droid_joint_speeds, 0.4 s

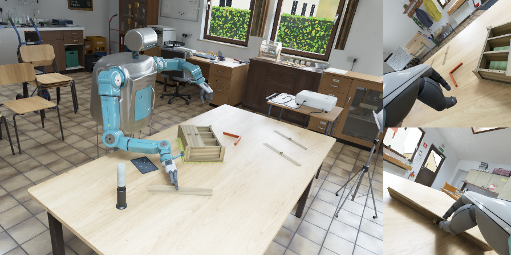R joints 17 17 -13 89 -47 -68 93, 557 -406 30, 47 -31 -83, 33 -81 49, 0, tips 15 36 125, 16 58 126, 6 43 74. L joints 46 83 -38 135 56 -70 53, 429 332 217, 0 1 -100, -100 0 0, 10, tips 15 -29 124, 16 -64 125, 6 -43 74. Torso joints 288. Base. Camera 960 -1451 841, -30 87 -40, 93 36 10

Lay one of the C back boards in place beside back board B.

[0.09, 0.03, 0.23, 0.10, 0.62, -0.11, -0.40, 1.00, 0.002, 0.007, -0.002, 0.002, -0.008, -0.001, 0.000, 0.000, 0.000, 0.00, -0.01, 0.00, 0.00, 0.00, -0.01, 0.00, 0.90, 0.000, 0.000, 0.000, 0.000, 0.000, 0.000, 0.000, 0.000, 0.000, 0.000, 0.000, 0.000, 0.000]
